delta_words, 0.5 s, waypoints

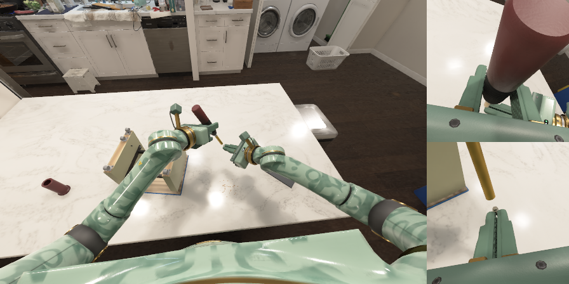R 56 521 369, -62 52 58, 53 -27 80, 2. L -9 396 378, 54 39 74, 83 -36 -42, 29. Base. Camera 680, 0 79 61, 100 0 0

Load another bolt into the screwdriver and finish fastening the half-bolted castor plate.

R left 4 up 6 near 1 close 1 L up 1 tipaway 0 close 29
